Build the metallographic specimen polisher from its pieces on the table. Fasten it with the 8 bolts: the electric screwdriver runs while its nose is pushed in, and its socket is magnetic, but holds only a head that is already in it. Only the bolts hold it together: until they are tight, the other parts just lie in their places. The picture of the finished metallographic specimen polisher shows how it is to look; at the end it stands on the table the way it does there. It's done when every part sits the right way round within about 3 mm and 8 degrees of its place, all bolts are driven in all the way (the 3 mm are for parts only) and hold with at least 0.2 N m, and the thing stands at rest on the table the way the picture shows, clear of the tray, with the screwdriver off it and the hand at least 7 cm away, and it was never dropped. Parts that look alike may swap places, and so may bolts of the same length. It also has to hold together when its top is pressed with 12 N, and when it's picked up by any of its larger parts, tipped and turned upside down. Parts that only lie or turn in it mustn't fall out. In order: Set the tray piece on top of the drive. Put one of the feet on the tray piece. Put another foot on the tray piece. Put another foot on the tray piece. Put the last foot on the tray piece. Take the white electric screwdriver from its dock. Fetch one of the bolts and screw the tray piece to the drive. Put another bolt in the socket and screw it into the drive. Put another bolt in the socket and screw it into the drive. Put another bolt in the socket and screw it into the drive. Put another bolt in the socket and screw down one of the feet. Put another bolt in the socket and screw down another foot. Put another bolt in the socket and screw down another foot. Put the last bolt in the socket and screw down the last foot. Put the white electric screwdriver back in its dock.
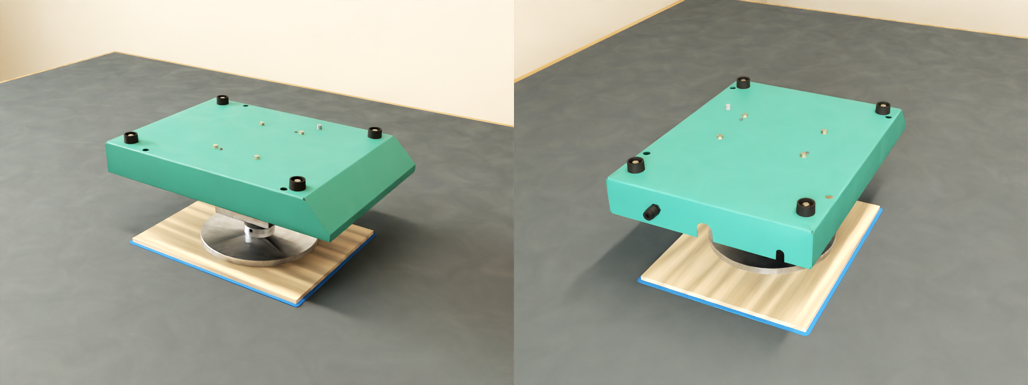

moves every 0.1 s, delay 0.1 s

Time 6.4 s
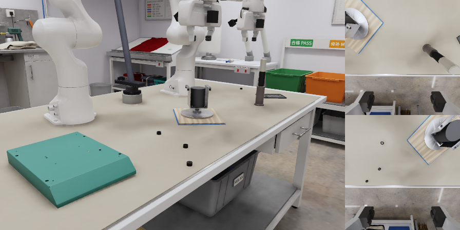C516 R524507495500600500564500577080e414422531 L585508579500600500563500577080e514421668

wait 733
R499501499500500500468
R493506494499500501500
R486512487
R479519479498501502500
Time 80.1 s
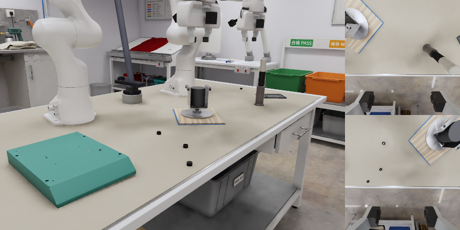C516 R522508493499600499563501577054e414422531 L585508579500600500563500577080e514421668

R473524474497501503500
R469527471496501503500
R467528470496501503500
R467527468496501503500
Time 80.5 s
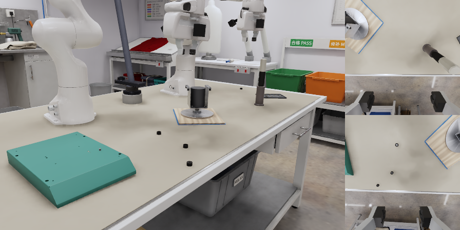C516 R510518482495600495564507576048e412422531 L585508579500600500563500577080e514421668

R468527468496501503500
R468528469496501503500
R468530470496501503500
R467529470496501503500
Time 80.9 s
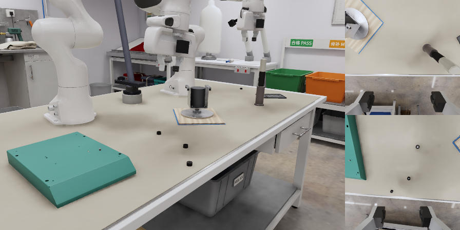C516 R497530468491599490565514575048e413422529 L585508579500600500563500577080e514421668

R467528470496502503500
R468528470496502503500
R468529470496501503500
R469529471496501503500
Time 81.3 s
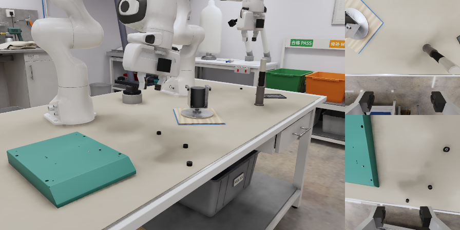C516 R483542456486598485566520573048e415422522 L585508579500600500563500577080e514421668

R469528471497501503500
R470528471497501503500
R469528470496501503500
R469528470496501503500
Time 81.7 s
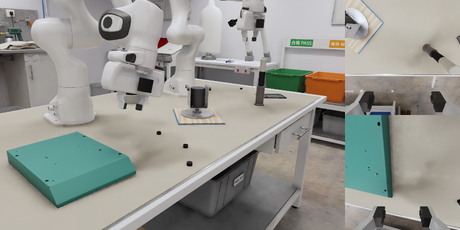C516 R470554443481596481565526571048e418424512 L585508579500600500563500577080e514421668

R470528471496501503500
R477526477
R484522484498500501500
R491517490
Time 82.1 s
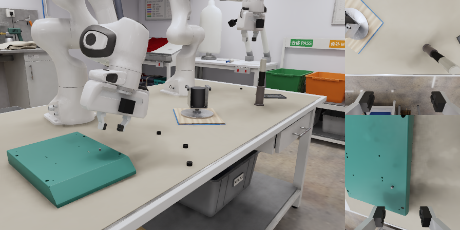C516 R460564433478595478565531569048e420428498 L585508579500600500563500577080e514421668

R495513494
R498508497
R499504499
R501502500
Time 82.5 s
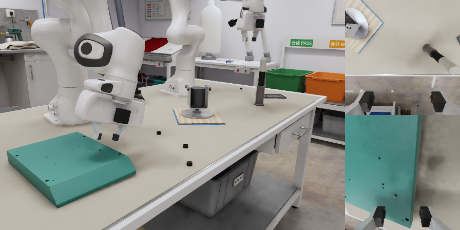C516 R457570430477595477565532569048e422431492 L585508579500600500563500577080e514421668

hold
R500501500
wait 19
R500501499
R499506498
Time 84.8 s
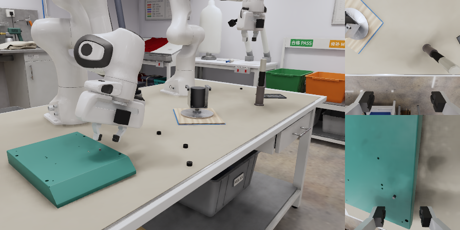C516 R457571430477595477565532569048e422432492 L585508579500600500563500577080e514421668

R498512497
R497514497500501500500
R497511498
R498508498
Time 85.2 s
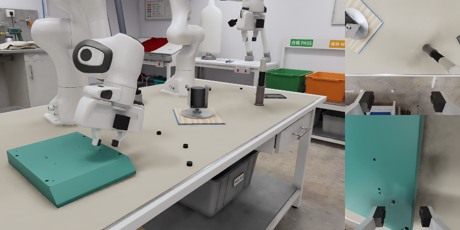C516 R457575429477595477565533568048e423434488 L585508579500600500563500577080e514421668

R499506498
hold
hold
hold
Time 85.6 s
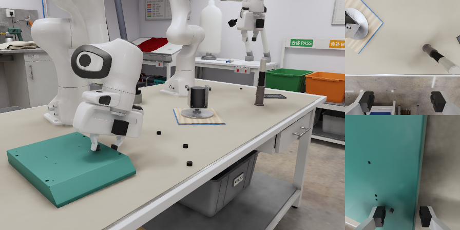C516 R456577429477595477566532568048e424436486 L585508579500600500563500577080e514421668

R500500500500500500460
R500500500500500500460
R500500500500500500460
R500500500500500500463
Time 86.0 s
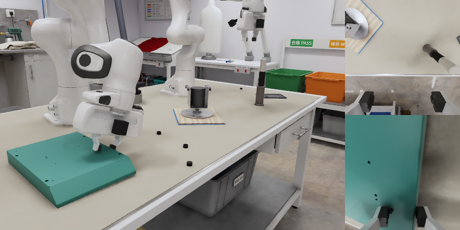C516 R456577428477595477565532568037e424435486 L585508579500600500563500577080e514421668

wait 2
R500500499
R500500496500503500500
R501500493500506500500
R502500490500509500500
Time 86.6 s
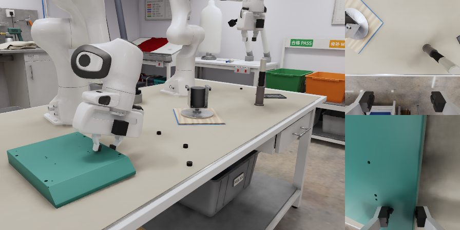C516 R456577428477595477566532568036e424436486 L585508579500600500563500577080e514421668

R503501488499511500500
R503500487499511500500
R503500487499511500500
R503500486499511501500e501506492
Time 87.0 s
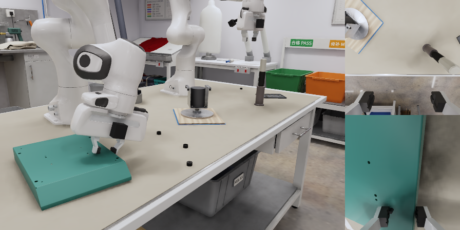C516 R457577423475595482577531556036e425437484 L585508579500600500563500577080e514421668

R503500487499511501500
R502500487499511501500
R501500487499511501500
R501501487499511501500
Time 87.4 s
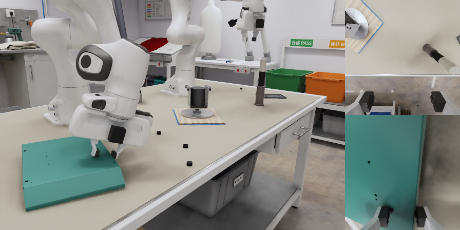C516 R458577418472595487585531542036e425439481 L585508579500600500563500577080e514421668

R500501488499511501500
R500501487499510501500
R500501487500510501500
R500501487500511501500
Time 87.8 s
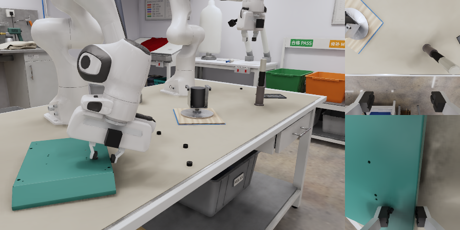C516 R459577413470595491591532528036e426441479 L585508579500600500563500577080e514421668

R500501487499511501500
R499501487499510501500
R498501487499510501500
R498501487499510501500
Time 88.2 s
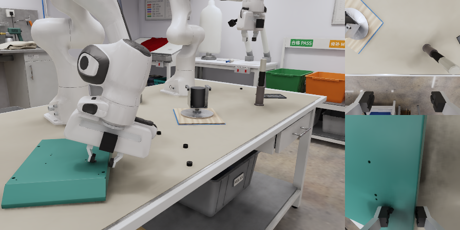C516 R459577408469595497594531512036e427444476 L585508579500600500563500577080e514421668

R497501487500510501500
R496500487500511501500
R495500487500511501500
R495500488500510501500
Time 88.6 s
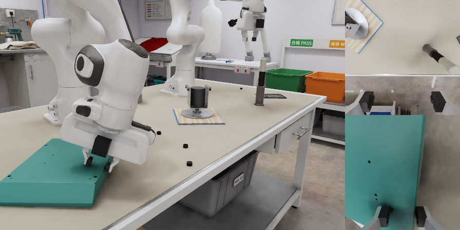C516 R458577404469595501595531499036e427446474 L585508579500600500563500577080e514421668

R496500489500511501500
R495500488500511501500
R495500489500511501500
R496500490500511501500
